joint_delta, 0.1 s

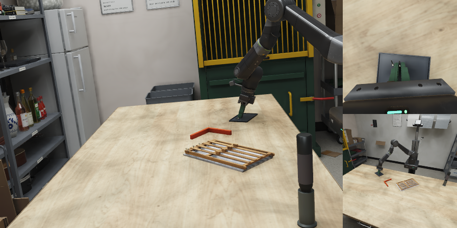R joints 45 66 66 18 31 -43, 505 -489 778, 33 -10 -94, -29 -96 0, 6. Torso joints 479. Base. Camera 612 1558 1312, 11 -97 -24, -99 -9 -11

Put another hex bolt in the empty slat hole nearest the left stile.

R500497501499502501499 B500500500
